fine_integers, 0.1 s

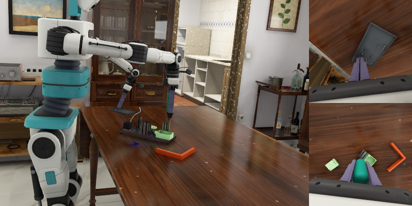R 546 44 918, 2 0 -100, 0 -100 0, 37. L 277 630 784, -35 4 -94, -12 -99 0, 2. Base. Camera 320 -1539 1292, 9 97 -21, 99 -8 7
54638,4409,91784,-31387,6,-306,3668,27749,62984,78399,-30653,1770,5584,162,0,0,0

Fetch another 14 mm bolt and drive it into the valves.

54587,4403,91378,-31378,6,-232,40,28016,62941,77911,-30582,1757,5689,1662,-3,10,0
